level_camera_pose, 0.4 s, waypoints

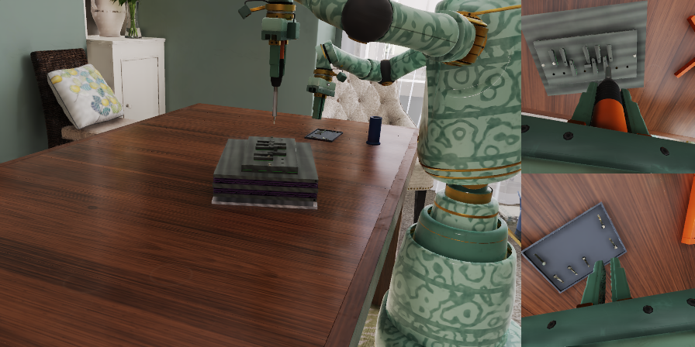R 205 316 1616, -11 97 -22, -62 -24 -75, 9. L 45 125 1168, 0 100 0, 36 0 93, 30. Base. Camera 391, 1 31 95, 100 -4 0
R551579654489597478438476425009 L511531542500600500536500593030 B500500500

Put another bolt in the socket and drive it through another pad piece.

R556581659498600496456496410010 L508535520500600500536500593000
